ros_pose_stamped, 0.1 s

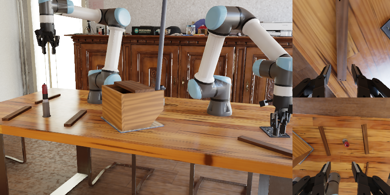R 482 -482 382, 1 0 -100, 5 -100 0, 52. L 578 719 94, 0 -1 -100, -87 50 0, 51. Camera 1868 602 491, -92 -33 -22, -34 94 0
right_pose: {position: {x: 0.4817, y: -0.4821, z: 0.3816}, orientation: {x: 1.000, y: 0.024, z: 0.003, w: 0.000}}
right_gripper: {position: 0.0523}
left_pose: {position: {x: 0.5775, y: 0.7191, z: 0.0935}, orientation: {x: 0.500, y: -0.866, z: 0.002, w: 0.002}}
left_gripper: {position: 0.0515}

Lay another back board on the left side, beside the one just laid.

right_pose: {position: {x: 0.4818, y: -0.4821, z: 0.3816}, orientation: {x: 1.000, y: 0.023, z: 0.003, w: 0.000}}
left_pose: {position: {x: 0.5816, y: 0.7280, z: 0.0595}, orientation: {x: 0.500, y: -0.866, z: 0.001, w: -0.001}}
